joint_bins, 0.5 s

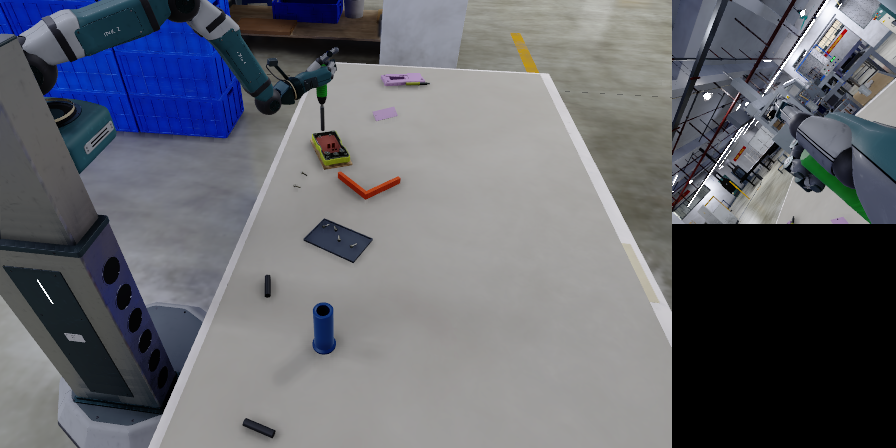R joints 46 71 82 -72 91, 609 -520 1022, 98 -15 14, -16 -98 9, 0, tips 67 94 79, 22 41 75, 4 40 74. Torso joints 710. Base. Camera -722 -729 1551, 74 10 -66, 13 -99 0

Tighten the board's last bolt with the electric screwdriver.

149 137 115 132 128 0 128 128 128 128 128 128 128 128 128 128 128 128 128
